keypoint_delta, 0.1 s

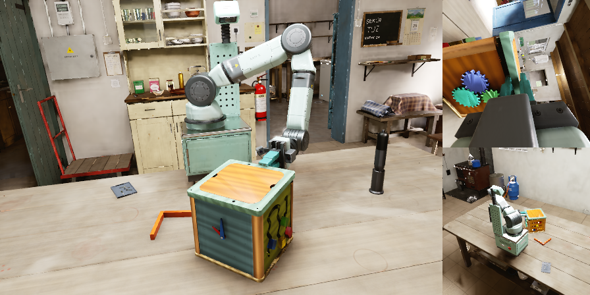R 102 335 777, -57 7 -82, -4 -100 -5, 17. Camera 536, -2 33 95, 100 6 0

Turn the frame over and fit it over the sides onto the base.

R505499503501496500501504501
